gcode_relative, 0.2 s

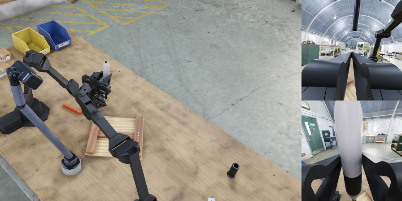R 292 43 445, 97 22 -1, 22 -98 0, 32. L 281 47 241, 10 -95 28, -99 -10 4, 2. Camera -453 -778 1339, 59 43 -69, 66 -74 10

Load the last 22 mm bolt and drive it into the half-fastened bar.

T1 G91 G1 X0.0 Y0.0 Z0.0 A0.0 B0.0 C0.0 S22.0
T2 G91 G1 X-0.2 Y-0.4 Z0.8 A0.0 B0.0 C0.0 S0.0
